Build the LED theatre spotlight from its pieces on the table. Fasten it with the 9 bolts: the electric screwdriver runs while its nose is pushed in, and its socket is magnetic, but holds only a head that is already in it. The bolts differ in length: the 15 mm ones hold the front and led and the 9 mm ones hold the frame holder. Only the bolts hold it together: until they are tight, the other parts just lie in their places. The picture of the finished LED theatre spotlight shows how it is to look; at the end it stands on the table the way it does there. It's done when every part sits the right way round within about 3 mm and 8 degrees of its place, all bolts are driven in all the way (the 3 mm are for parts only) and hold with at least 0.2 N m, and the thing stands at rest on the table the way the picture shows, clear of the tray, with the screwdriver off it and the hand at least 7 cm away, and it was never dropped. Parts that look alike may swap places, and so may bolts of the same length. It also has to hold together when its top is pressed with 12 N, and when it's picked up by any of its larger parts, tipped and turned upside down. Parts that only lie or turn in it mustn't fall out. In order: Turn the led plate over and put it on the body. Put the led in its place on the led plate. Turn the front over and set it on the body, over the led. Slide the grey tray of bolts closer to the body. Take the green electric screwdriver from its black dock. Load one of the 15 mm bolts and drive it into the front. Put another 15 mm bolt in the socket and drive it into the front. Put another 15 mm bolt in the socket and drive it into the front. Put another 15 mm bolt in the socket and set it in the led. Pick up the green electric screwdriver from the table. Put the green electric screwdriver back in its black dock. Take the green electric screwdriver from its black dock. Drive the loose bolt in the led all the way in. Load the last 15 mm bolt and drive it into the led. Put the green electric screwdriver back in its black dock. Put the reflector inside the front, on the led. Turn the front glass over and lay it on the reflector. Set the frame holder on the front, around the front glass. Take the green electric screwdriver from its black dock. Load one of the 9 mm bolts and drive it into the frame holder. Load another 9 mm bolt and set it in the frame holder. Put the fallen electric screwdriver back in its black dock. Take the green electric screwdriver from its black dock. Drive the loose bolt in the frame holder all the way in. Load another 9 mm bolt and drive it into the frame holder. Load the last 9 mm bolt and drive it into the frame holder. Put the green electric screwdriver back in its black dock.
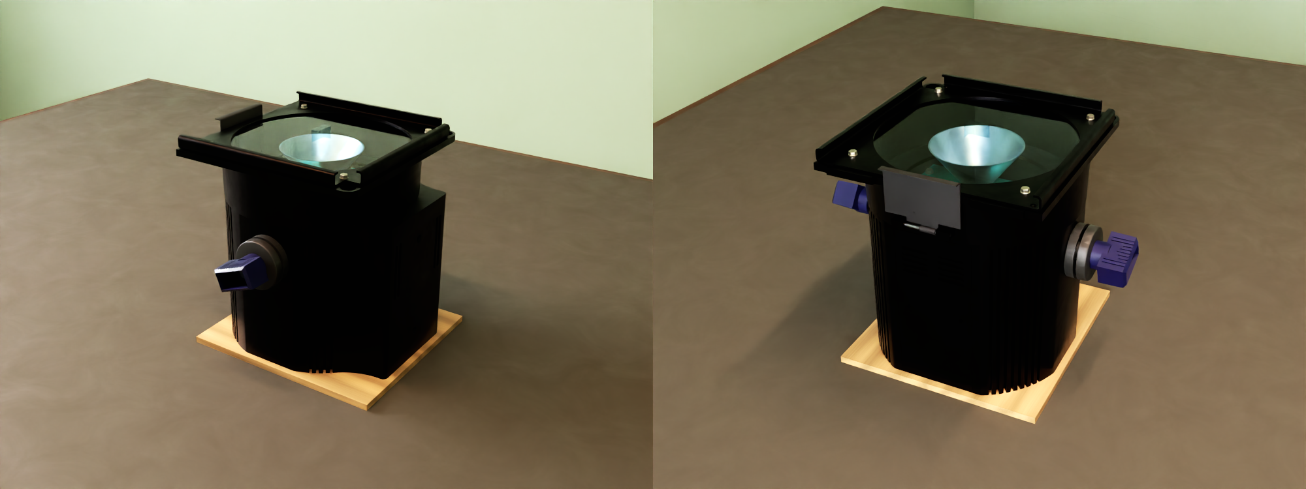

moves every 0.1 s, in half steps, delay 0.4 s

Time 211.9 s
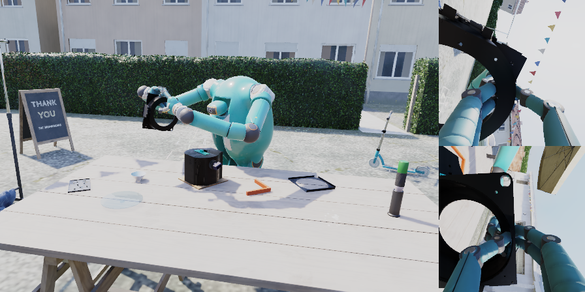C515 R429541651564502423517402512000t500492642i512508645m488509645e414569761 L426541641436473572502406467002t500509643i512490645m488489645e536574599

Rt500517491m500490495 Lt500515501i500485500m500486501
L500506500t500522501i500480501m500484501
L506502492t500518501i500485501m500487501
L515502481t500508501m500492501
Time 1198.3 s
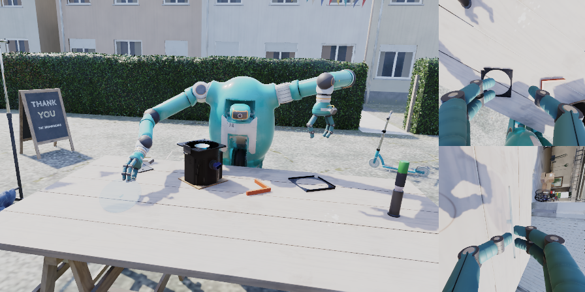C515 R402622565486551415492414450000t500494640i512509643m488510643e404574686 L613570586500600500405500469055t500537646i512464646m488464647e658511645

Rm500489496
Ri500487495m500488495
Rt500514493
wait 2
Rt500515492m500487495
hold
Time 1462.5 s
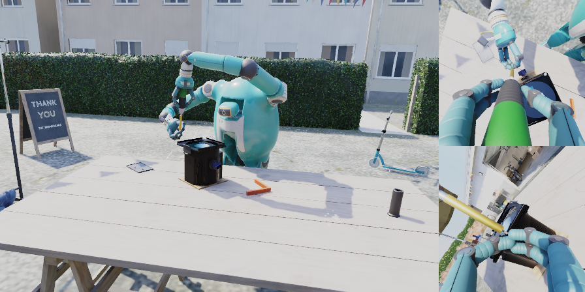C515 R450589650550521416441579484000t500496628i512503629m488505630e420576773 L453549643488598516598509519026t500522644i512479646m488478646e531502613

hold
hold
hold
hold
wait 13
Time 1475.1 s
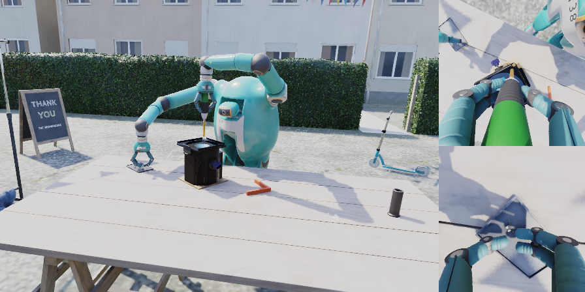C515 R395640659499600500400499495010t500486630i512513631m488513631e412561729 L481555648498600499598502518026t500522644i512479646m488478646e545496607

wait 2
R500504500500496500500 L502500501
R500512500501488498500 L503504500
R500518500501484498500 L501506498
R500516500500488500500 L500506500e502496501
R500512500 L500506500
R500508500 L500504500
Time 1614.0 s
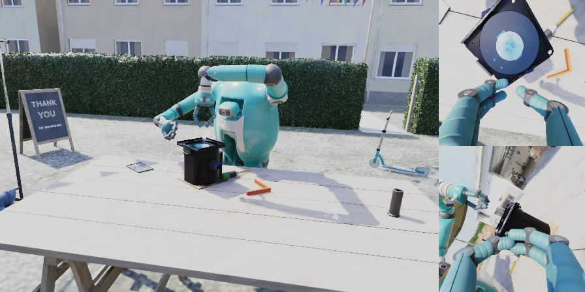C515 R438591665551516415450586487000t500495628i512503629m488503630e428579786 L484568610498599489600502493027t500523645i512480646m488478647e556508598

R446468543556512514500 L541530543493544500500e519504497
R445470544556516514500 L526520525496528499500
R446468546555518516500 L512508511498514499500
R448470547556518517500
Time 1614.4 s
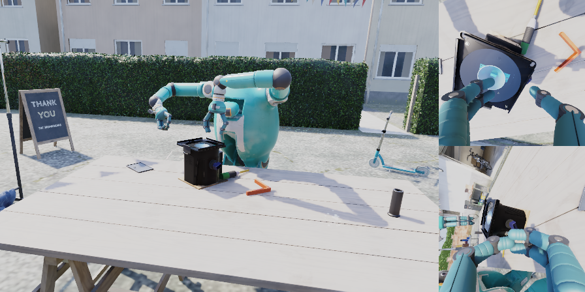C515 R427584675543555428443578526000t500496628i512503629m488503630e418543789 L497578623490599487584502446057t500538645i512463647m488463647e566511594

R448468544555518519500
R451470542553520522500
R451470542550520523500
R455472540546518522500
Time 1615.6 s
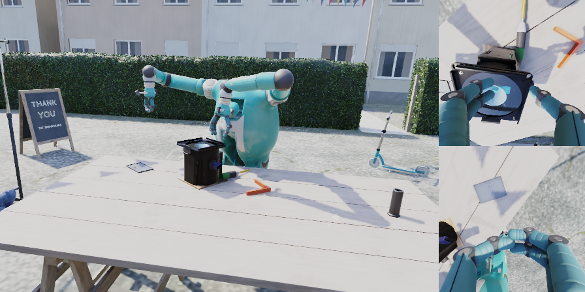C515 R399569700500600500451500587000t500496628i512503629m488503630e411525772 L501582628487598486573500431058t500538645i512463647m488463646e569512594

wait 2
B499501500
B490504500
L502500501 B475510500
B462515500
B456518500
B458517500
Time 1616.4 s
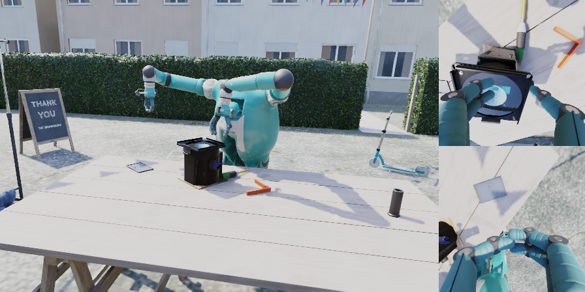C515 R399570700500600500450500587000t500496628i512503629m488503630e411526772 L501582628487598486573500431058t500538645i512463647m488463646e569512594

B469512500
B486505500
hold
R489504495501500498500
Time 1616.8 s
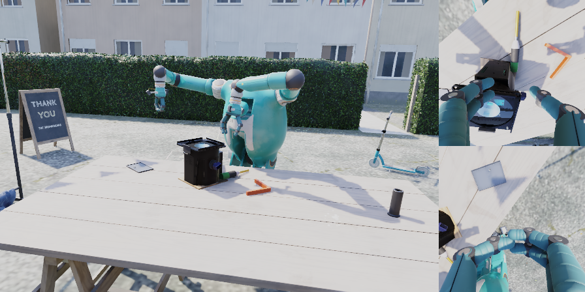C515 R415569709500600500450500587000t500496628i512503629m488503630e424525779 L518581638487598486573500431058t500538645i512463647m488463646e582512601

hold
hold
hold
hold
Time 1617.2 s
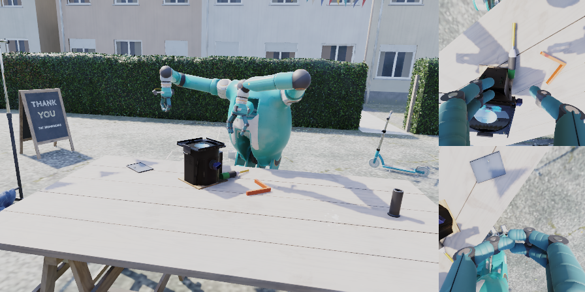C515 R420570711500600500450500587000t500496628i512503629m488503630e432526784 L523582640487598486573500431058t500538645i512463647m488463646e591512606

hold
R500502500
hold
hold
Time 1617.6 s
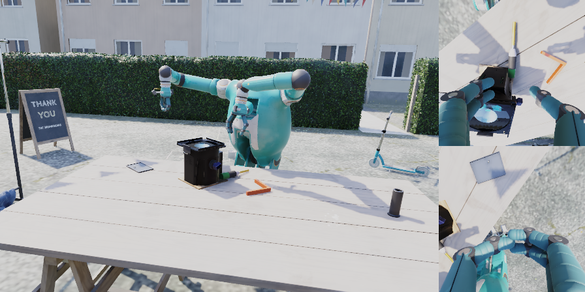C515 R420569711500600500450500587000t500496628i512503629m488503630e432526783 L523582640487598486573500431058t500538645i512463647m488463646e590512605

hold
hold
hold
hold
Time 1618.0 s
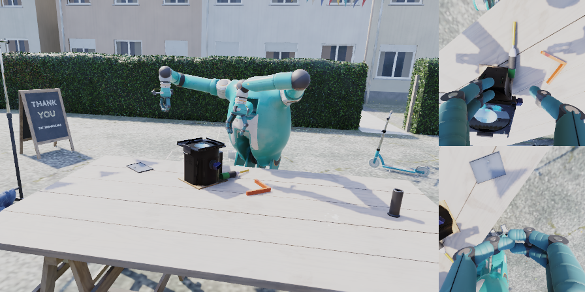C515 R420569711500600500450500587000t500496628i512503629m488503630e432526784 L523582640487598486573500431058t500538645i512463647m488463646e590512605

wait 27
L500502500
L500512500
L501532498
L500564500
L498590499
L498602499
L500604497499502502500
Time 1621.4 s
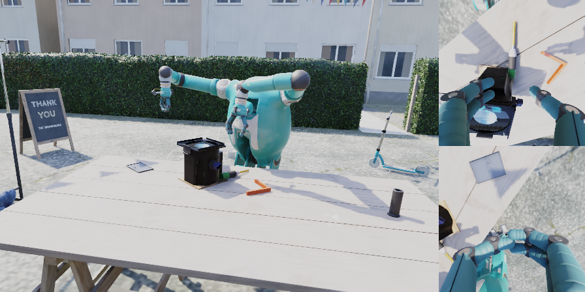C515 R420569711500600500450500587000t500496628i512503629m488503630e432526784 L523584640487598486573500431058t500538645i512463647m488463646e590513605

L500602497
L498598499e487558501
L495578494
L491556489
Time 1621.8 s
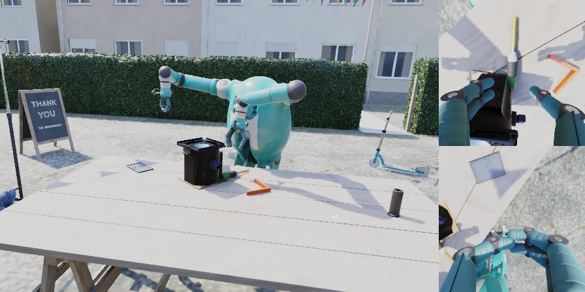C515 R420570711500600500450500587000t500496628i512503629m488503630e432526784 L522600640488598486573500431058t500538645i512463647m488463646e587524604

L491542489
L492532490
L495516494
hold
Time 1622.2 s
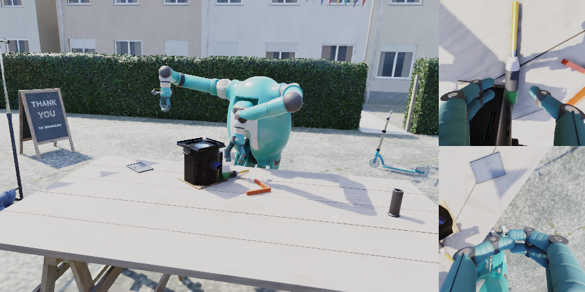C515 R420569711500600500450500587000t500496628i512503629m488503630e432525784 L521622638487598486572500431058t500538645i512463647m488463646e584537604

hold
hold
hold
hold
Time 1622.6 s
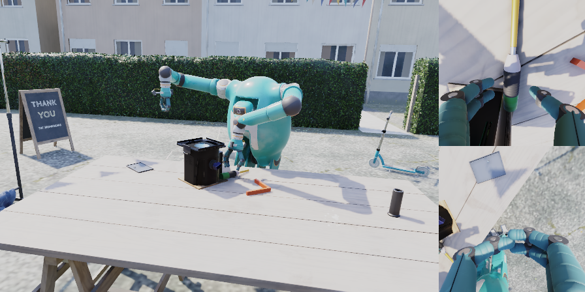C515 R420569711500600500450500587000t500496628i512503629m488503630e432526784 L520628637487598486572500431058t500538645i512463647m488463646e583541604

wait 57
L500506500
L498514499
L500522497
L498526496
L496528495
L495528497
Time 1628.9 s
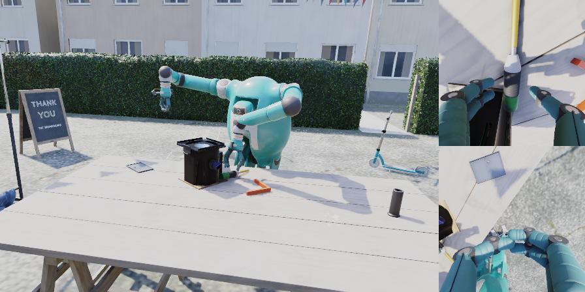C515 R420569711500600500450500587000t500496628i512503629m488503630e432526784 L520629637487598486572500431058t500538645i512463647m488463646e583542604

L495526497
L497522498
L498514499
L500506500
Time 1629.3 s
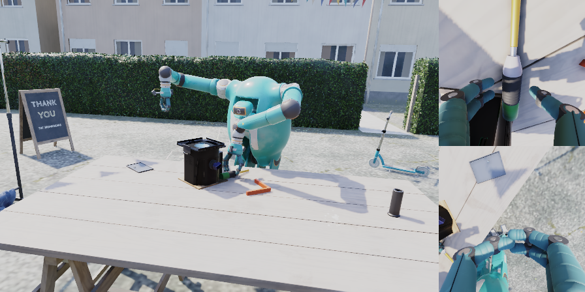C515 R420569711500600500450500587000t500496628i512503629m488503630e432526784 L519634636487598486572500431058t500538645i512463647m488463646e582545605

hold
L500500500
Lt500495500i500505500m500505500
hold
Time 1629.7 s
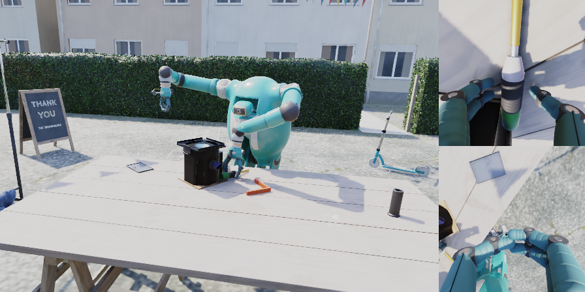C515 R420569711500600500450500587000t500496628i512503629m488503630e432526784 L519638636487598486572500431058t500538645i512463647m488463646e581548605

Lt500495500i500505500m500505500
Lt500495500i500505500m500505500
Li500503500m500503500
Lt500489498i500508499m500508499
Lt500482495i500514497m500514497
Lt500501500i500501500m500500501
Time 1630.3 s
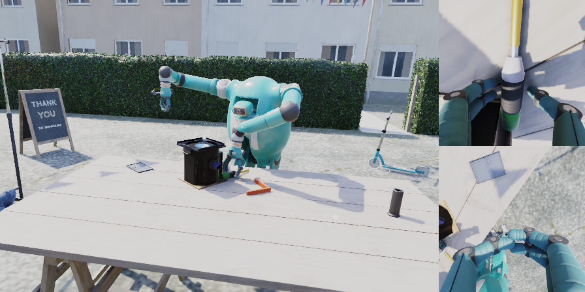C515 R420569711500600500450500587000t500496628i512503629m488503630e432526784 L519638636487598486572500431049t500534645i512467647m488467647e581549605

Lt500503502i500498501m500498501
Lt500494499i500505499m500505499
Lt500482495i500513497m500513496
Lt500477491i500518495m500518495
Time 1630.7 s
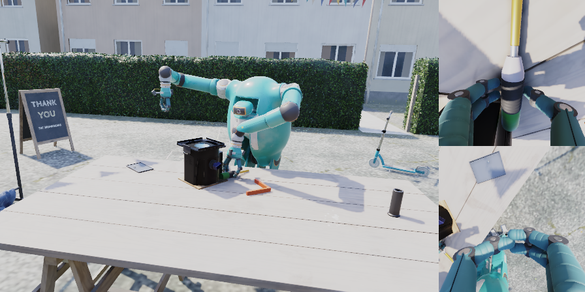C515 R420569711500600500450500587000t500496628i512503629m488503630e432526784 L519638636487598486572500431032t500524644i512475646m488475646e581548605

L500498500m500516495
Lt500478491i500517495m500517495
hold
hold
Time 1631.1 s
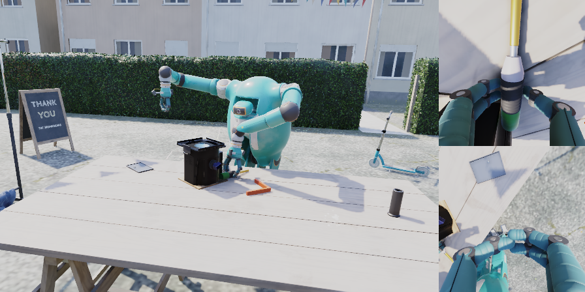C515 R420569711500600500450500587000t500496628i512503629m488503630e432526784 L519638636487598486572500431031t500524645i512476646m488476646e581548605

hold
hold
hold
hold
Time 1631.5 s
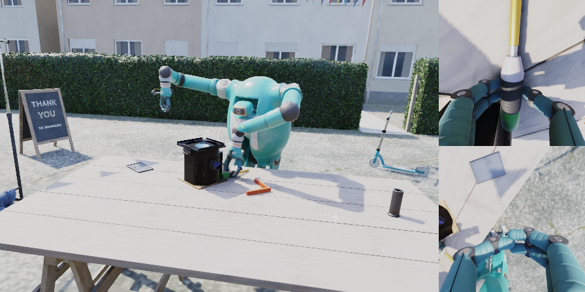C515 R420569711500600500450500587000t500496628i512503629m488503630e432526784 L519638636487598486572500431029t500523645i512477646m488477646e582548605

hold
hold
hold
hold
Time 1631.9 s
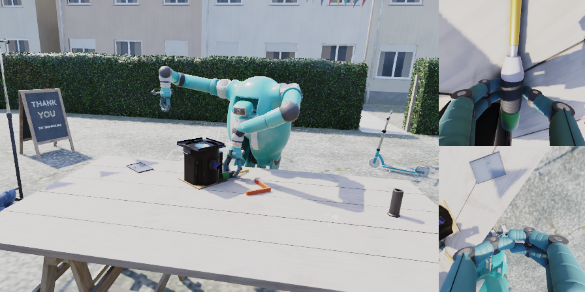C515 R420569711500600500450500587000t500496628i512503629m488503630e432526784 L519638636487598486572500431029t500523645i512477646m488477646e582548605

hold
hold
hold
hold
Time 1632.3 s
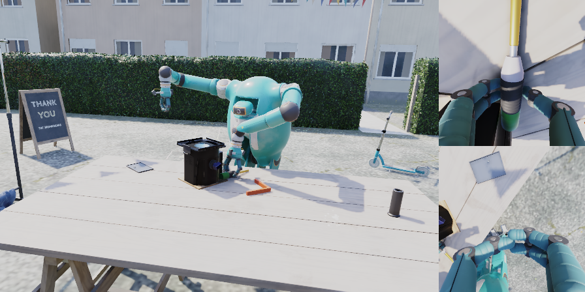C515 R420569711500600500450500587000t500496628i512503629m488503630e432526784 L519638636487598486572500431029t500523645i512477646m488477646e582548605

hold
hold
hold
hold
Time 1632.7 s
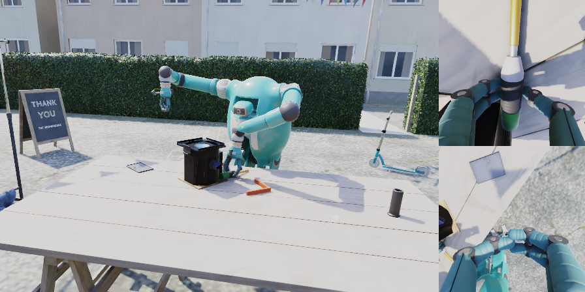C515 R420569711500600500450500587000t500496628i512503629m488503630e432526784 L519638636487598486572500431029t500523645i512477646m488477646e581548605

hold
hold
Li500518494
hold
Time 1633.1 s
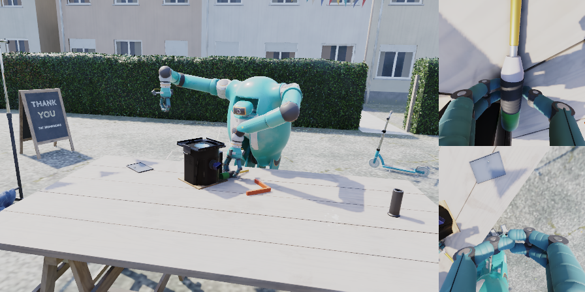C515 R420569711500600500450500587000t500496628i512503629m488503630e432526784 L519638636487598486572500431029t500523645i512477646m488477646e581548605

hold
hold
hold
hold
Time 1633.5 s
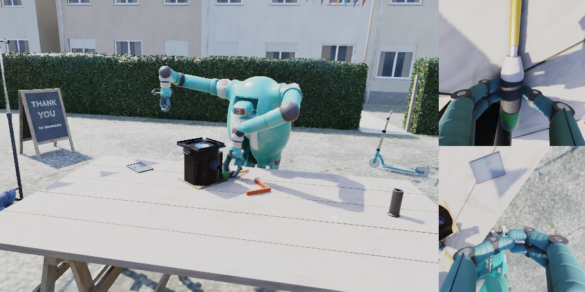C515 R420569711500600500450500587000t500496628i512503629m488503630e432526784 L519638636487598486572500431029t500523645i512477646m488477646e581548605

hold
hold
hold
hold
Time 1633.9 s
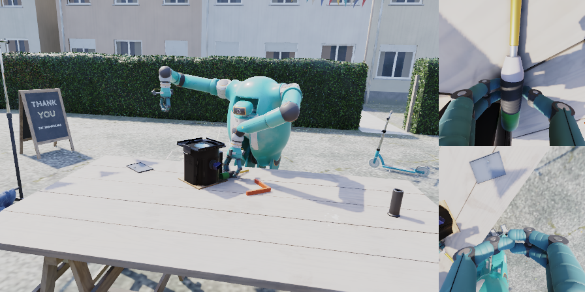C515 R420569711500600500450500587000t500496628i512503629m488503630e432526784 L519638636487598486572500431029t500523645i512477646m488477646e582548605

hold
hold
hold
hold
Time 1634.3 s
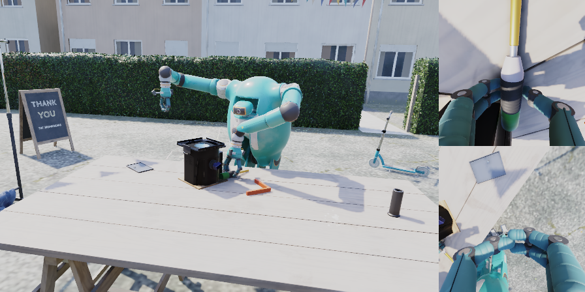C515 R420569711500600500450500587000t500496628i512503629m488503630e432526784 L519638636487598486572500431029t500523645i512477646m488477646e582548605

hold
hold
hold
Lt500478492
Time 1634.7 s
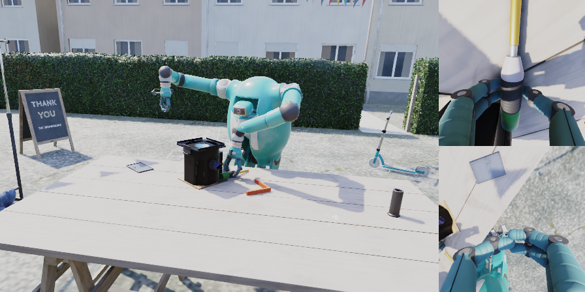C515 R420569711500600500450500587000t500496628i512503629m488503630e432526784 L519638636487598486572500431029t500523645i512477646m488477646e582548605

hold
hold
hold
hold
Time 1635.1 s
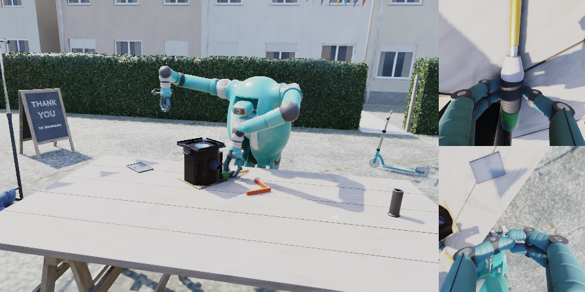C515 R420569711500600500450500587000t500496628i512503629m488503630e432526784 L519638636487598486572500431029t500523645i512477646m488477646e582548605

hold
hold
hold
hold
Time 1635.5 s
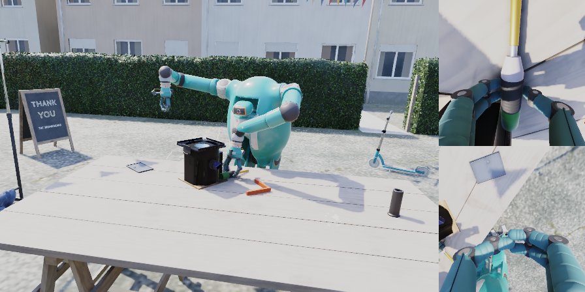C515 R420569711500600500450500587000t500496628i512503629m488503630e432526784 L519638636487598486572500431029t500523645i512477646m488477646e582548605

hold
hold
hold
hold
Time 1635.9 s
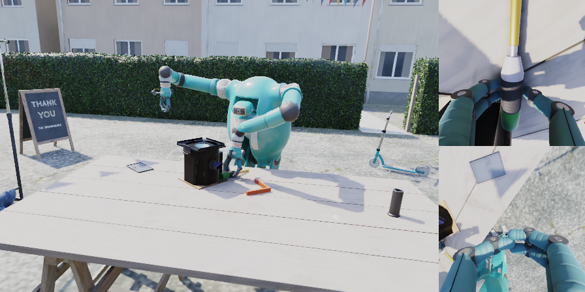C515 R420569711500600500450500587000t500496628i512503629m488503630e432526784 L519638636487598486572500431029t500523645i512477646m488477646e582548605

hold
hold
hold
hold
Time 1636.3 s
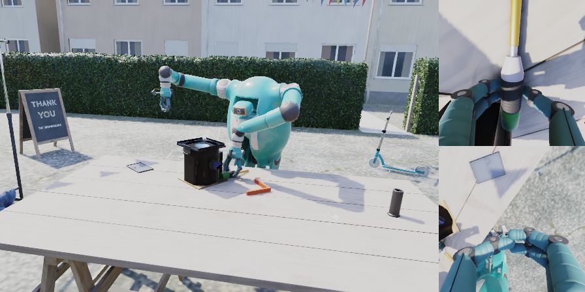C515 R420569711500600500450500587000t500496628i512503629m488503630e432526784 L519638636487598486572500431029t500523645i512477646m488477646e582548605

hold
hold
hold
hold
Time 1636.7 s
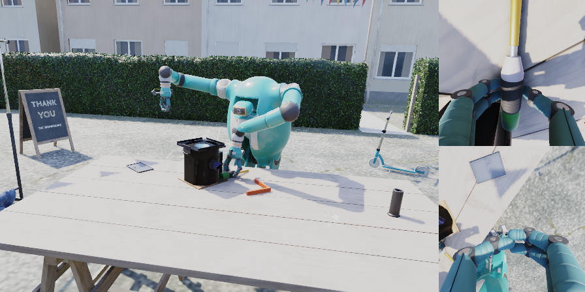C515 R420569711500600500450500587000t500496628i512503629m488503630e432526784 L519638636487598486572500431029t500523645i512477646m488477646e582548605

hold
hold
hold
Lt500478491
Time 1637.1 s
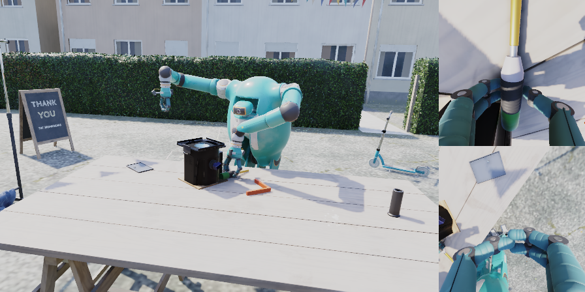C515 R420569711500600500450500587000t500496628i512503629m488503630e432526784 L519638636487598486572500431029t500523645i512477646m488477646e582548605

hold
hold
L504494501
L516486501
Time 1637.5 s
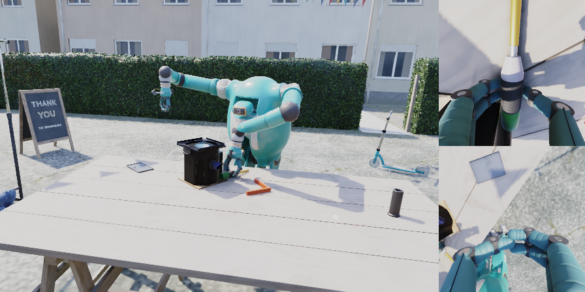C515 R420569711500600500450500587000t500496628i512503629m488503630e432526784 L519638636487598486572500431029t500523645i512477646m488477646e582548605

L529478501
L537470499
R500500500 L542464500
L542464500
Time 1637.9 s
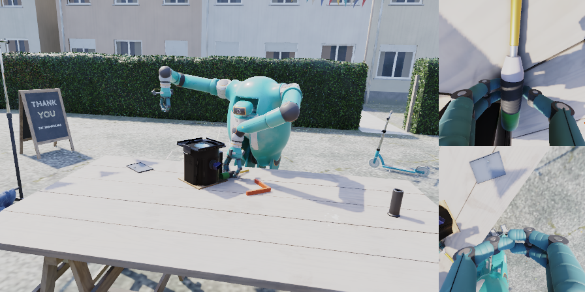C515 R420570711500600500450500587000t500496628i512503629m488503630e432526784 L519638636487598486572500431029t500523645i512477646m488477646e582548605

L543466501
L543464501
L543462494501496498500e544464496
L544464479503486500500
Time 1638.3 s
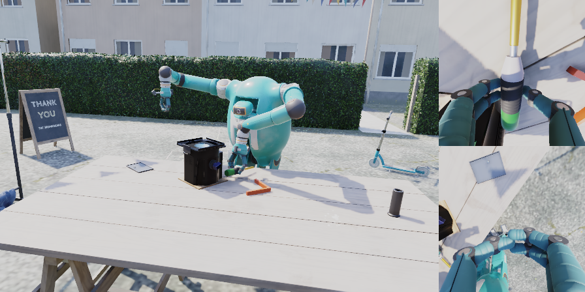C515 R420569711500600500450500587000t500496628i512503629m488503630e432526784 L526632636487598486572500431029t500523645i512477646m488477646e589544603

L546464466503472500500
L548462453504462498500
L548462441504456498500
L550462435501454498500
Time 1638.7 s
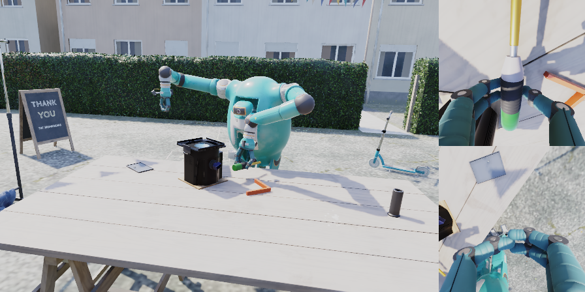C515 R420570711500600500450500587000t500496628i512503629m488503630e432526784 L536625635487598486573500432029t500523645i512477646m488477646e598537602

L550460435501454498500e563458517
L548458434501454498500
L546458434501454498500
L547458435500454497500
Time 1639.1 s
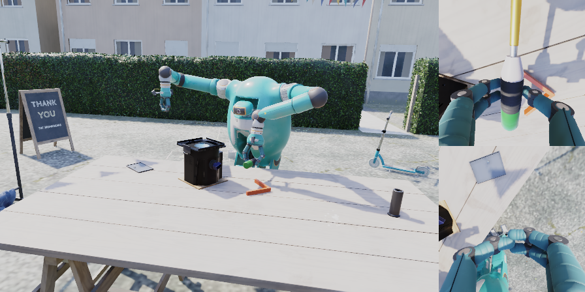C515 R420570711500600500450500587000t500496628i512503629m488503630e432526784 L546617625491599486588501453029t500523645i512477646m488477646e613530603

L549460437498454499500
L549458439497454498500
L548458441495454497500
L551460441493456495500
